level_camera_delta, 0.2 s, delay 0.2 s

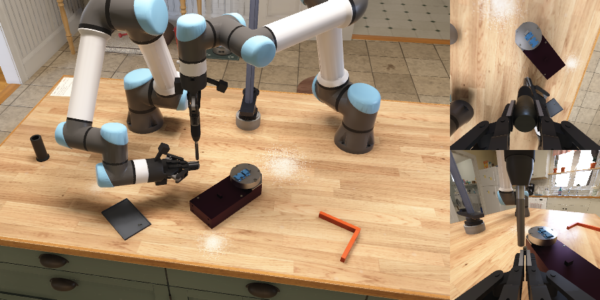R -117 913 1027, 92 18 35, 35 0 -94, 2. L -95 721 1040, -1 100 0, 1 0 -100, 30. Camera 1025, -1 64 77, 100 1 0

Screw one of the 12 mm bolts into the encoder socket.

R500500500500500500498 L502505495500500500470
